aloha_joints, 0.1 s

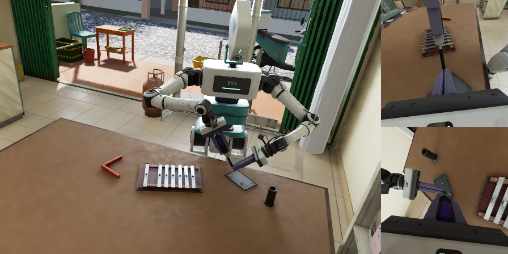R joints 76 38 -74 103 -85 73 56, 453 -33 938, 0 50 -86, 11 -86 -50, 30. L joints 53 45 -71 97 -74 50 -59, 451 36 839, 0 -78 -63, -100 0 0, 2. Torso joints 347. Base. Camera 1704 -251 1703, -89 3 -46, -2 100 9
[0.920, 0.789, -1.232, 1.690, -1.292, 0.877, -1.031, 0.02, 1.326, 0.663, -1.291, 1.798, -1.488, 1.266, 0.974, 0.24, 0.347, 0.000, 0.000, 0.000]

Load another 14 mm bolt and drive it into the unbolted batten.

[0.922, 0.790, -1.233, 1.694, -1.294, 0.876, -1.026, 0.08, 1.324, 0.664, -1.291, 1.799, -1.488, 1.263, 0.973, 0.16, 0.347, 0.000, 0.000, 0.000]
